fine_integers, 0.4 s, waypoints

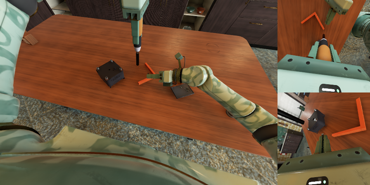R 493 36 110, 15 88 -45, 68 -42 -60, 3. L 503 101 294, 0 0 -100, -100 0 0, 34. Base. Head 14 60. Camera 181 16 481, 48 12 -87, 24 -97 0
49276,3618,10953,-19781,-6849,-6217,284,50330,10133,29440,22159,-22268,-85,3415,0,0,0,2449,10518

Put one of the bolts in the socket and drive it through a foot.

49000,7284,12518,-16193,-10293,-10402,6,50306,10123,29515,22163,-22256,-71,43,0,0,0,2449,10518
